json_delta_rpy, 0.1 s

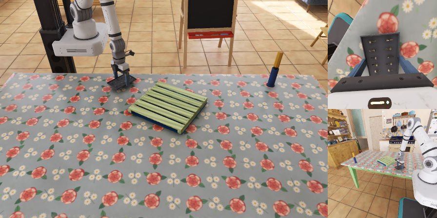R 321 -329 797, 0 0 -100, 72 -69 0, 96. Base. Camera 588 -1650 1672, -1 77 -64, 100 1 0

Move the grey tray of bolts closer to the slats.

{"arm": {"position": {"x": 0.5, "y": 0.5, "z": -2.2}, "grip": 0.71}}
